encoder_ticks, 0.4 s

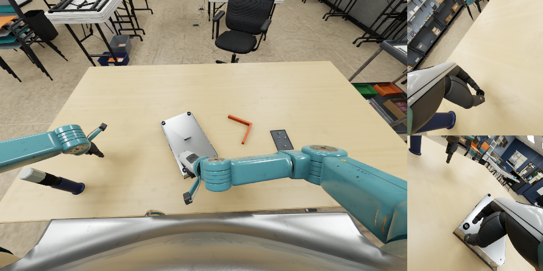R joints 50 20 -91 121 9 -76 69, 310 56 840, -2 11 -99, 83 56 4, 18, tips 15 24 124, 15 70 125, 6 43 74. L joints 59 72 -89 108 37 -74 123, 400 449 806, -1 -12 -99, -34 -93 12, 6, tips 15 -31 125, 16 -61 125, 7 -43 68. Torso joints 327. Base. Head -1 58. Camera 131 -1 1368, 53 -1 -85, -2 -100 0
2612,2271,1009,3428,2153,1181,2833,18,15,24,124,15,70,125,6,43,74,2722,2869,1035,3274,2468,1204,3452,6,15,-31,125,16,-61,125,7,-43,68,327,0,0,2048,2034,2704

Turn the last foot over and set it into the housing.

2596,2371,1018,3489,2170,1305,2825,18,15,23,124,15,71,125,6,43,74,2761,2873,1055,3330,2630,1260,3420,0,16,-36,123,16,-56,124,7,-43,67,328,0,0,2048,2034,2704
